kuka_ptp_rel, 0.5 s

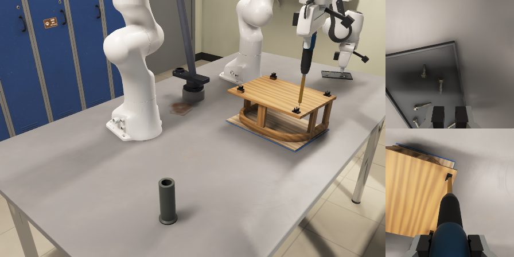R joints 15 -3 12 117 0 65 17, 540 -107 363, 1 0 -100, 18 -98 0, 34. L joints -55 23 10 138 -9 21 -203, 411 694 48, -1 -3 -100, 25 -97 2, 10. Camera 939 -1093 620, -58 67 -47, 76 65 0

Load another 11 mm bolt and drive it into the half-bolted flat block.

R: GRIP(0.3)
L: PTP_REL {A1 -3.86, A2 0.85, A3 2.56, A4 -0.60, A5 -5.49, A6 -0.60, A7 -0.31}
